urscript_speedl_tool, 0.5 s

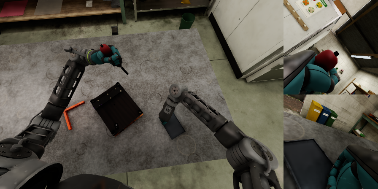R 143 739 125, -1 100 -9, -53 -8 -84, 0, tips 18 40 104, 19 54 106, 7 45 63, -10 42 56. L -89 366 256, 57 -14 -81, -76 28 -59, 0, tips 35 -64 103, 20 -38 68, 5 -37 67, -9 -34 61. Base. Camera 736, 0 93 36, 100 0 0

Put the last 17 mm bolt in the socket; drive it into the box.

speedl(in_tool([0.001, 0.001, -0.002, 0.00, 0.00, 0.00]), a=5) # right
rq_move(255) # right
set_thumb([0.001, -0.001, 0.003]) # right
set_index([0.001, -0.001, 0.001]) # right
set_middle([0.000, 0.001, 0.007]) # right
set_ring([0.000, 0.000, 0.005]) # right
speedl(in_tool([0.000, 0.000, 0.000, 0.00, 0.00, 0.00]), a=5) # left
rq_move(255) # left
set_thumb([0.000, 0.000, 0.000]) # left
set_index([0.000, 0.000, 0.000]) # left
set_middle([0.000, 0.000, 0.000]) # left
set_ring([0.000, 0.000, 0.000]) # left
set_base([0.000, 0.000, 0.000])
